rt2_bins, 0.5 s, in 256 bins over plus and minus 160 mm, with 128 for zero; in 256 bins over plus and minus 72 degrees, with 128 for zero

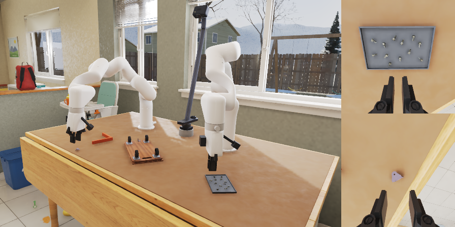R 656 -280 75, 4 -11 -99, 94 34 0, 35. L 485 481 91, 0 0 -100, 73 68 0, 12. Camera 1305 929 500, -76 -62 -21, -64 77 2

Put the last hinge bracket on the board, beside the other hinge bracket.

0 129 128 124 126 128 180 156 128 128 128 128 128 128 221
